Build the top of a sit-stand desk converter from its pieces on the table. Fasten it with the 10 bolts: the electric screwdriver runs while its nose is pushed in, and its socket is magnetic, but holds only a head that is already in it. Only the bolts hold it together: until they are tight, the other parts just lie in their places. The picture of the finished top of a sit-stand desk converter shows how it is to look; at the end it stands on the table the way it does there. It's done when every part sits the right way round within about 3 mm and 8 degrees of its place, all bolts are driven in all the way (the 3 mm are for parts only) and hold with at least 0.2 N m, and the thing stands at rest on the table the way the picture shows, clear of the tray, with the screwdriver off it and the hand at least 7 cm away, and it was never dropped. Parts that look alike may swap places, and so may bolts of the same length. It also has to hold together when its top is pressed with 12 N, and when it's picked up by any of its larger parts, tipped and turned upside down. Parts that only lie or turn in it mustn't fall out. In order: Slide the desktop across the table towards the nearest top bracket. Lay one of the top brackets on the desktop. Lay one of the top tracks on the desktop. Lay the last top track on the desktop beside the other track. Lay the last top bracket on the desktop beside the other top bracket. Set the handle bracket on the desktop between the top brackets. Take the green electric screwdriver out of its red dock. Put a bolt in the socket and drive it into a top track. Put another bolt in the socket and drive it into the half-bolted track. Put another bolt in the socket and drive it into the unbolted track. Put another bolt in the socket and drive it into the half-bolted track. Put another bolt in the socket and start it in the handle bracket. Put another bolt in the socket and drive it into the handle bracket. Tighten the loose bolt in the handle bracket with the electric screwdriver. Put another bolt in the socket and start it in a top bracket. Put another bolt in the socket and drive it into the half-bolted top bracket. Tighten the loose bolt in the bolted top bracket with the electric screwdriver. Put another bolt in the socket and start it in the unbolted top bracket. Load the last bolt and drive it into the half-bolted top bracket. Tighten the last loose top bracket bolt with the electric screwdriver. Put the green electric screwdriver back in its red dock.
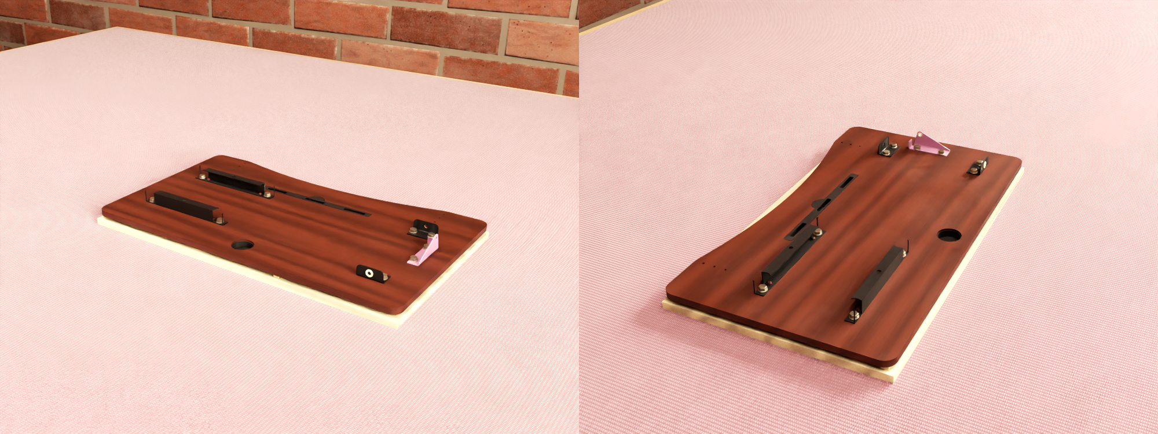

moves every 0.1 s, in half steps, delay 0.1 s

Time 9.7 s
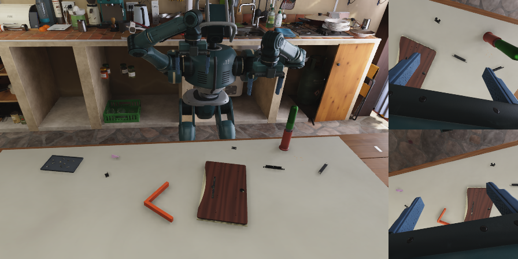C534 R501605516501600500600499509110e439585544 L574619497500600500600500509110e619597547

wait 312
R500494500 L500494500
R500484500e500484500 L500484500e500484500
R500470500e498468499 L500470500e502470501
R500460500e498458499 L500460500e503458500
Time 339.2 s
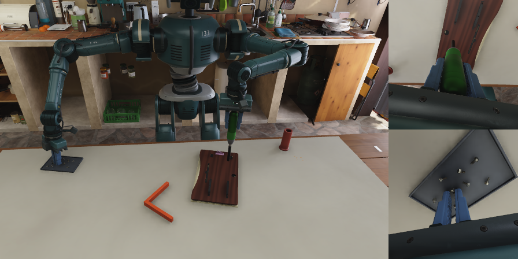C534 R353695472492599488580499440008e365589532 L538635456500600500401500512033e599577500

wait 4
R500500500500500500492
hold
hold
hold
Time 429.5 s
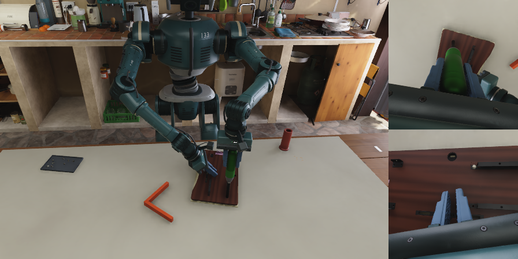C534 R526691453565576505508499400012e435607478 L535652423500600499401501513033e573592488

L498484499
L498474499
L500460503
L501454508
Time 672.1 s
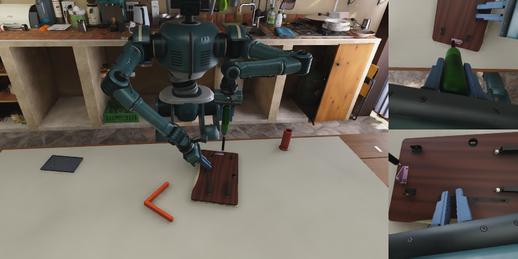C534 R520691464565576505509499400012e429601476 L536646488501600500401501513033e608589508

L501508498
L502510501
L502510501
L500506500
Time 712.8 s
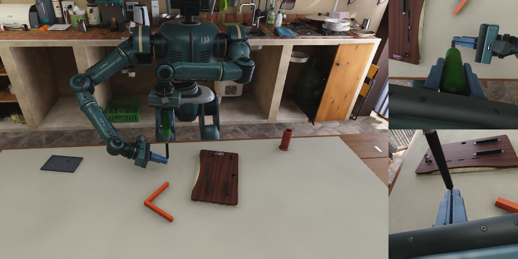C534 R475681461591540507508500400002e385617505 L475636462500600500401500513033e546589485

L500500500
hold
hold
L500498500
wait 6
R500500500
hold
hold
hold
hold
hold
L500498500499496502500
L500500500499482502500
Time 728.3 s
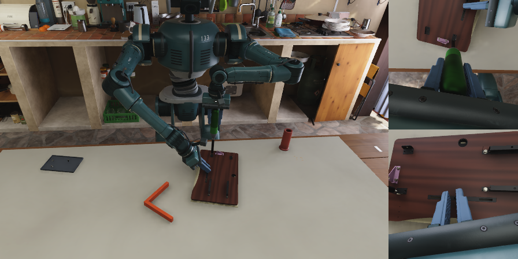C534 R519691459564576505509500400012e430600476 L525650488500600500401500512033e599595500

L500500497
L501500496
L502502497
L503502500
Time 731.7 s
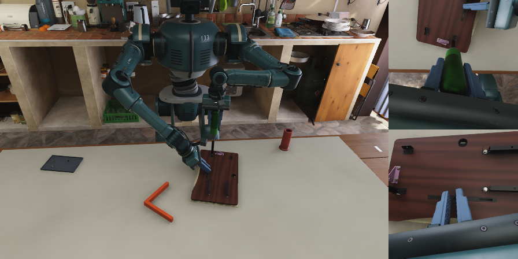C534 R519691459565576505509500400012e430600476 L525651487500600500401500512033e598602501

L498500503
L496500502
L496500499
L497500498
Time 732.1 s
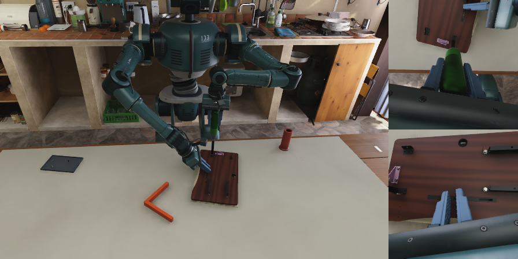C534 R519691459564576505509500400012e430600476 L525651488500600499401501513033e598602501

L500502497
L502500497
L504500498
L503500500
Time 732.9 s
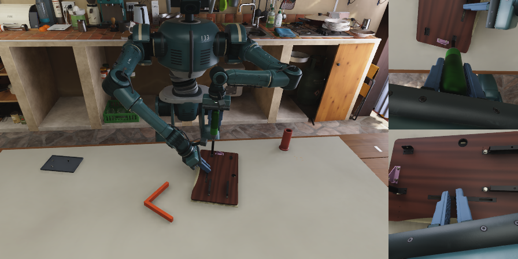C534 R519691459564576505509500400012e430600476 L525651488500600499401500512033e598602501

L498502499
hold
hold
hold
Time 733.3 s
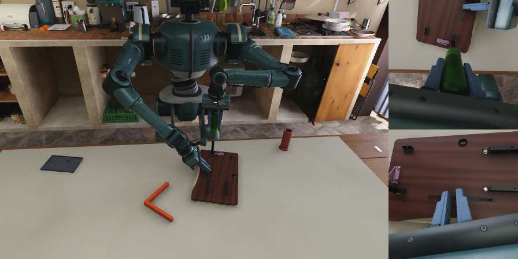C534 R519691459564576505509500400012e430600476 L525651487500600500401500512033e598602501

hold
hold
Le497534508
hold
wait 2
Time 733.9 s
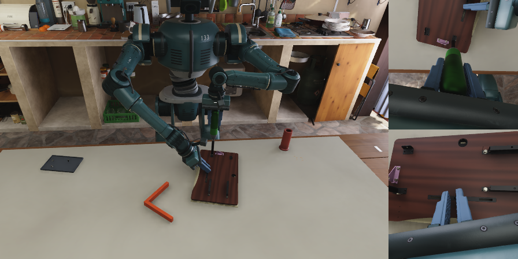C534 R519691459564576505509500400012e430600476 L525651487500600500401500513033e597606502

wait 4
L502504501
L502506501
L500506500
L498506499
L497506500
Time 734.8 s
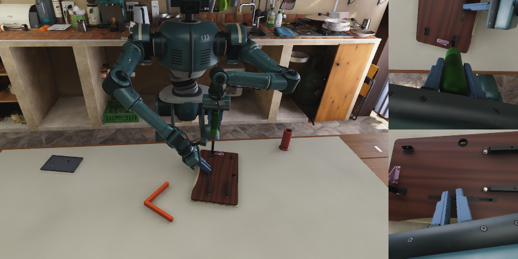C534 R519691459564576505509500400012e430600476 L525651487500600500401500512033e598606502

L499506502
hold
hold
hold
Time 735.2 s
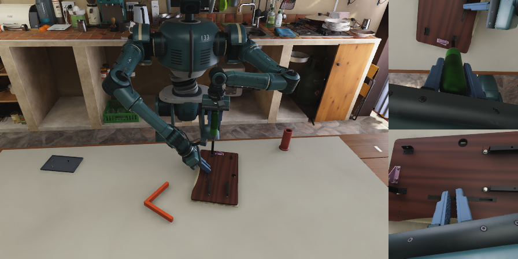C534 R519691459564576505509500400012e430600476 L525651488501600500401501512033e597606502

hold
hold
hold
hold
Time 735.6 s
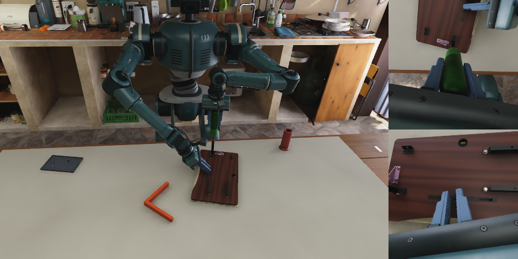C534 R519691459564576505509500400012e430600476 L525652488501600500401501512033e597606502

hold
hold
hold
hold
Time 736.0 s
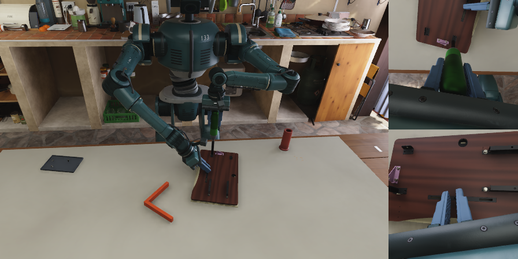C534 R519691459564576505509500400012e430600476 L525652488501600500401501512033e597606502

hold
hold
hold
hold
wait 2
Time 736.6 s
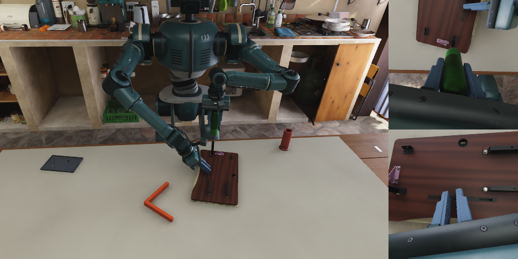C534 R519691459564576505509500400012e430600476 L525652488501600500401501512033e597606502

hold
hold
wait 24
L500502500
R500504500 L499494502
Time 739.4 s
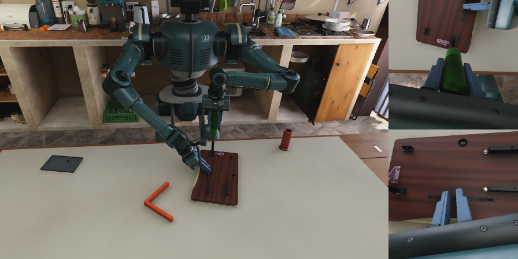C534 R519691459564576505509500400012e430600476 L525652488501600500401501512033e598606502

R500506500 L499486502
L499478502
L500464503
L503456512
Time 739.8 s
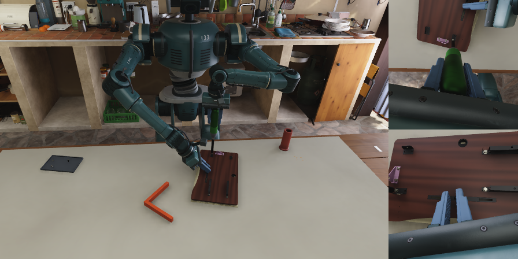C534 R519691459565576505509500400012e430601476 L525647488500600500401500512033e597605501

L503456520e506464495
L502466521e508460496
R500498500 L502476514
R502482501
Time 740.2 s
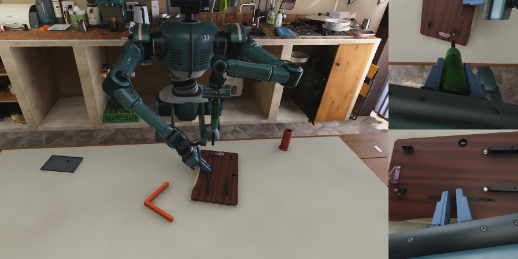C534 R519691459565576505509500400012e430601476 L525640492500600500401500513033e599598501

R503462500
R498450499
R482452502499500502500
R446466506496496505500
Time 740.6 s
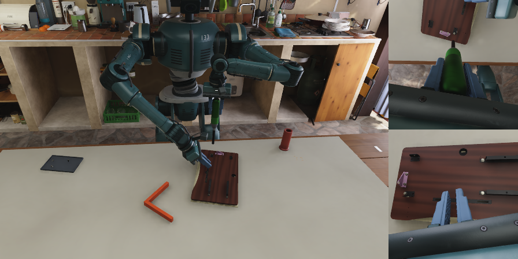C534 R519683459564576505509499400012e429594476 L525640492500600500401500512033e599598501

R415480508496494509500
R400496509495494511500
R397504509495494511500
R394508510495492511500
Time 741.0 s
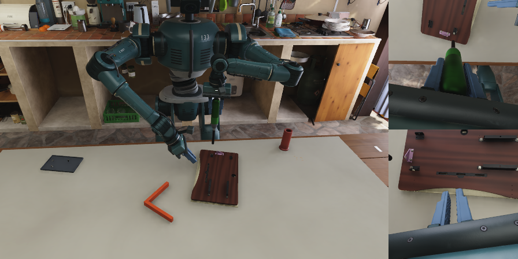C534 R501679461559580504512496401012e418585477 L525640492500600500401500512033e599598501

R394508510496492512500
R393506509495492514500e421498537
R393504509495492514500e410512549
R393504509496494512500e411520559 L499498502
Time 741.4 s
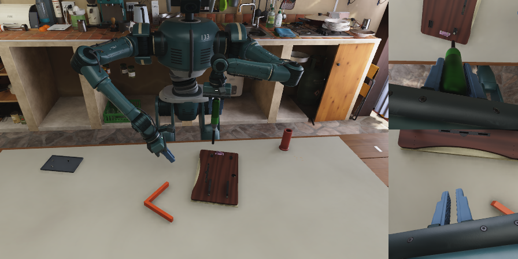C534 R475681463551586504519493402012e398583487 L525640492500600500401500512033e599598501

R393504509496494512500e413526565 Le501498498
R396502507495492511500e420528570
R394504507495492511500e431526571
R393510509496492512500 Le502498501
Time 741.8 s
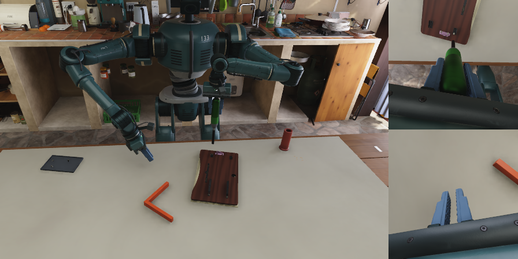C534 R455681465544590503524491403012e384587498 L525640492500600500401500512033e599598500

R392504506496492512500e452514566
R393502509495492514500
R392504513498494513500
R395496508496492512500
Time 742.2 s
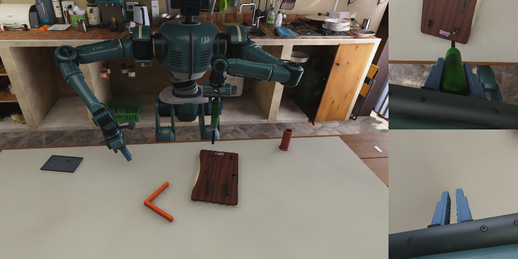C534 R432682467535593502530491405012e373591512 L525640492500600500401500512033e599598500

R394500510496492512500
R395500505496492512500
R394502503498492513500e486494537
R393506504498492513500
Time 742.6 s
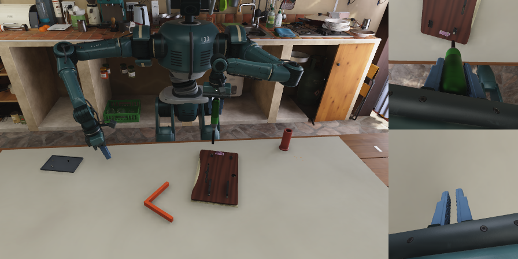C534 R409682469527596501536491407012e367590525 L525640492500600500401500512033e599598500

R393508509498492513500
R393508509498492513500
R393504509496492512500
R391502510496492512500
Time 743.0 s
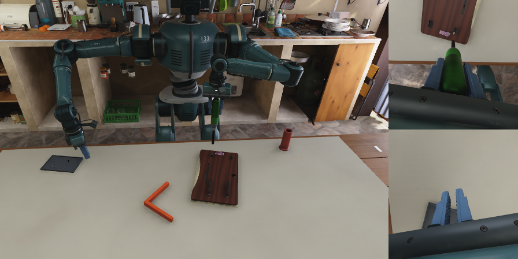C534 R386684470518598501543493410012e365590532 L525640492500600500401500512033e599598500

R393500511498494513500
R395498508498494513500
R395498508498492513500
R393498509498492513500
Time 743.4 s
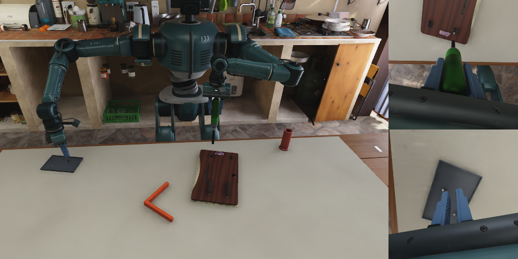C534 R364684472509600500548495412012e364590537 L525640492500600500401500512033e599598500

R399506506499492512503
R419522503500494510500
R447534501500496507496
R474536501
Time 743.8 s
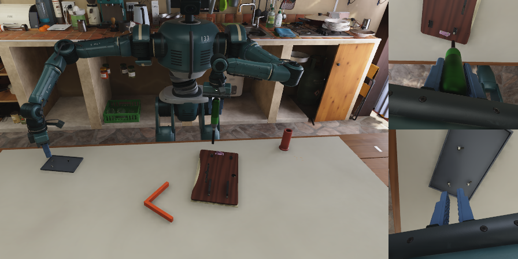C534 R343687474501600499553499415010e364591533 L525640492500600500401500512033e599598500

R492528501
R499516502
hold
hold
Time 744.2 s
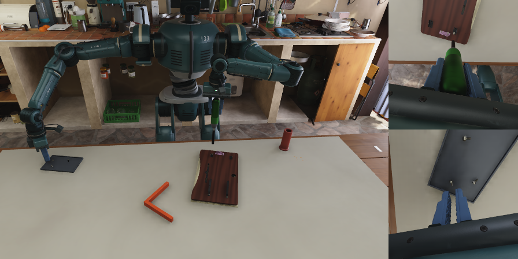C534 R342691474501600499553499415010e365592531 L525640492500600500401500512033e599598500

hold
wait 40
R503500502500502500500
R506500505500504500500
R509502504500506500500
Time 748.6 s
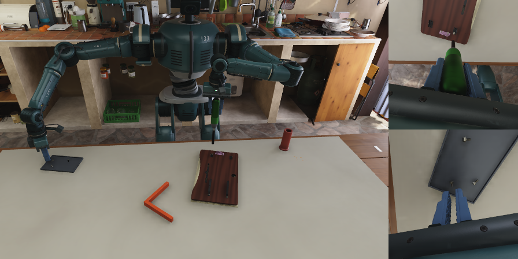C534 R343691474500600499552499414010e365592532 L525640492500600500401500512033e599598500

R509504504500506500500
R509504504500506500500
R510504507500504500500
R508504506500504500500
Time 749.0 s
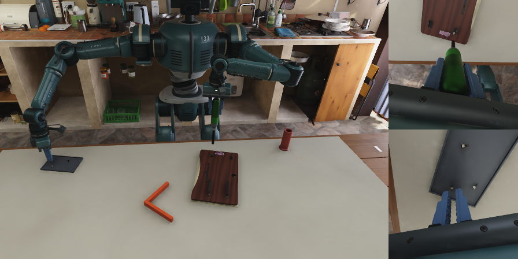C534 R345692475500600499548499412010e365592532 L525640492500600500401500512033e599598500

R508506506500506500500
R505510504
R503510502
R502510501
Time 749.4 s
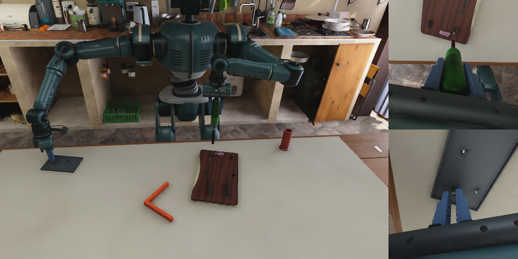C534 R346694476500600499546499411010e364592533 L525640492500600500401500512033e599598500

R502510501
R500508500
R501506498
R500506500
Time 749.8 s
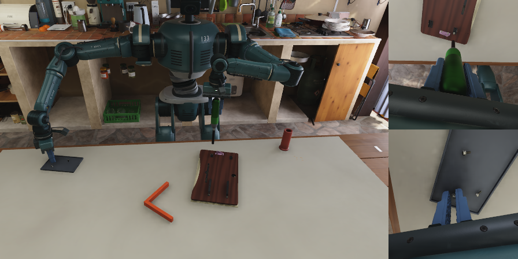C534 R346696476500600499546499411010e365593532 L525640492500600500401500512033e599598500

R500500500
hold
hold
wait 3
R500500500500500500497
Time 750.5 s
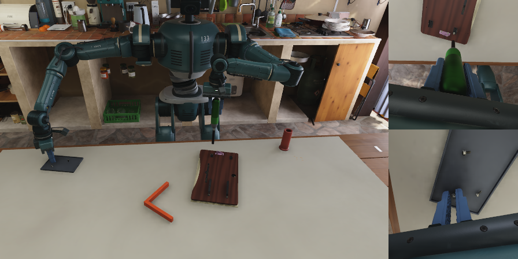C534 R346696476500600499546499411010e365593532 L525640492500600500401500512033e599598500

hold
R501498498
R500498500500500500497
hold
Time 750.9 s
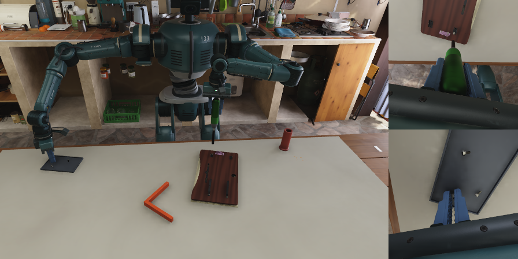C534 R346695476500600499546499411006e365593532 L525640492500600500401500512033e599598500

hold
R500500500500500500506
hold
hold
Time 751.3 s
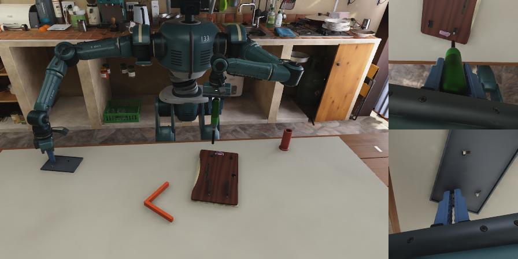C534 R346695476500600499546499411006e365593532 L525640492500600500401500512033e599598500

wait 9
R504498498
R512496497
R515496493
R511500495
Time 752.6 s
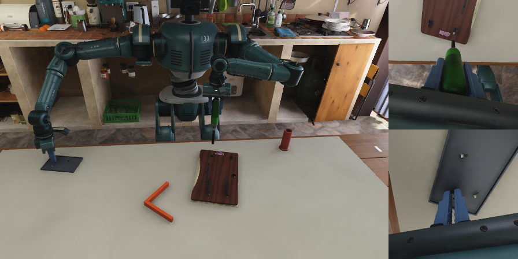C534 R348695476500600499546499411006e365592532 L525640492500600500401500512033e599598500

R507504497
hold
hold
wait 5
R500500500500500500514
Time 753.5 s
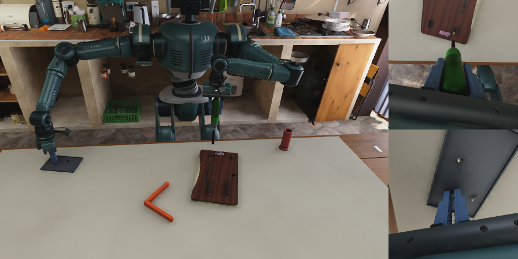C534 R349695475500600499546499411006e365593532 L525640492500600500401500512033e599598500

R500500500500500500506
hold
hold
R500498500
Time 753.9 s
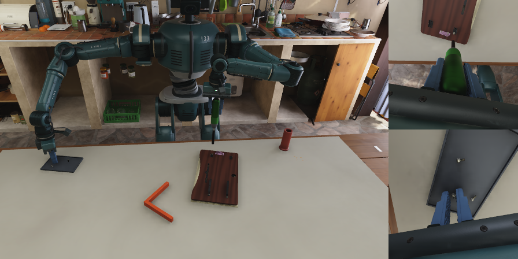C534 R349695475500600499546499411012e365593532 L525640492500600500401500512033e599598500

R498486499
R497472498500500500497
R494472495497502508506
R489482492492502514500
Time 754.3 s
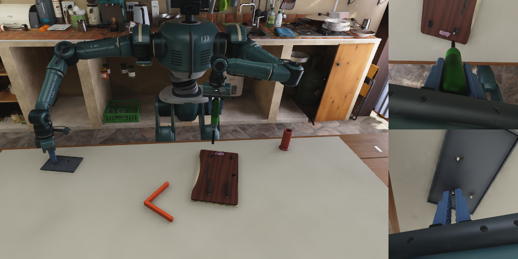C534 R349692475500600499546499411008e364592533 L525640492500600500401500512033e599598500

R487496491491500516500
R486506495492500514500
R494508498496500509500
R497504500
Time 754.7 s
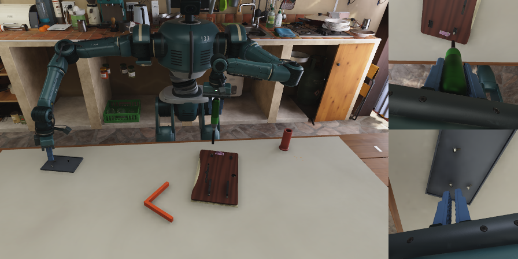C534 R346691473490599494545499411008e364591536 L525640492500600500401500512033e599598500

hold
R500500500
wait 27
R500502500
R500506500
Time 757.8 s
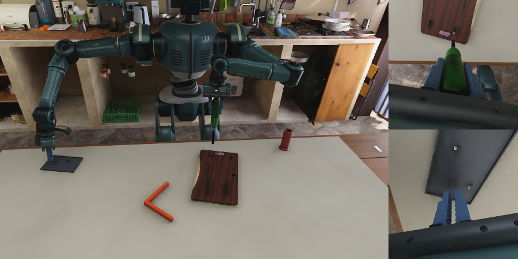C534 R346691473488599493545499411008e364591536 L525640492500600500401500512033e599598500

R500510500
R500512500
R500512500499500502500
R502510501
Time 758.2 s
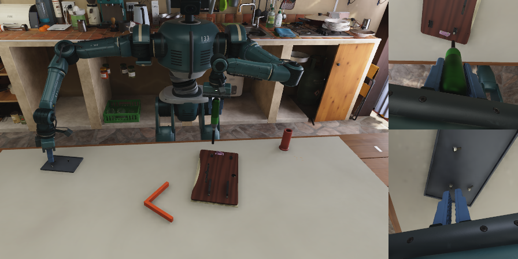C534 R346693473488599493545499411008e364592535 L525640492500600500401500512033e599598500

R502508501
R500506500
R500506500
hold
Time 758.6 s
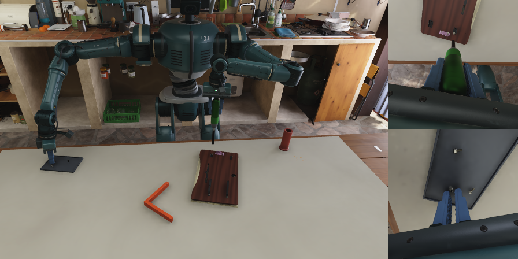C534 R346695473488599493545499411008e364592534 L525640492500600500401500512033e599598500

R502504501
R502506501
R500500500
hold
R500500500
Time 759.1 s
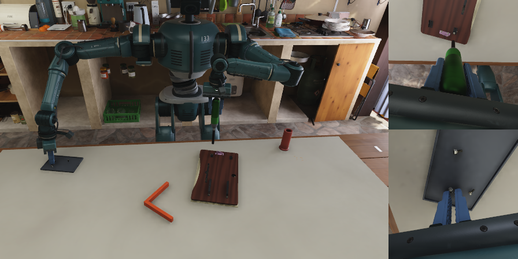C534 R346695473488599493545499411008e364592534 L525640492500600500401500512033e599598500

hold
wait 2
R500500500500500500492
hold
hold
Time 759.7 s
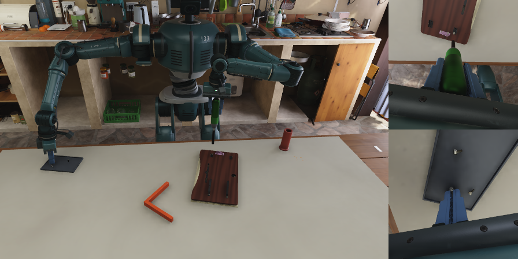C534 R346695473488599493545499411002e364592534 L525640492500600500401500512033e599598500

hold
hold
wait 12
R500496500 L497496498
R499480502 L481492489
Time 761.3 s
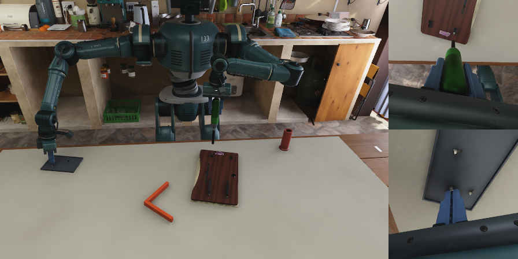C534 R346695473488599493545499411002e364592534 L525640492500600500401500512033e599598500

R504464501501500498500 L462486480
R521456498500502493500 L441478469e444464462
R544460494501504486500 L426470459
R575476492503506475500 L421468453
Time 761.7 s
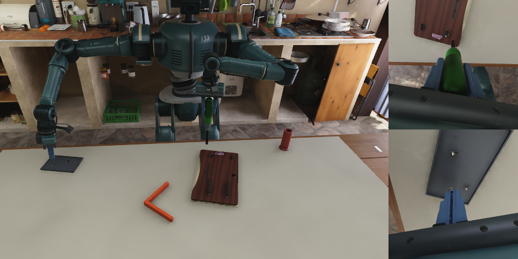C534 R350687473491599493545498411002e363590538 L516636487500600500401500512033e591595495

R601494489505508469500 L419472451
R611500489505510466500 L418472453
R610500491506510465500 L416470452
R607500491506510465500 L415468451
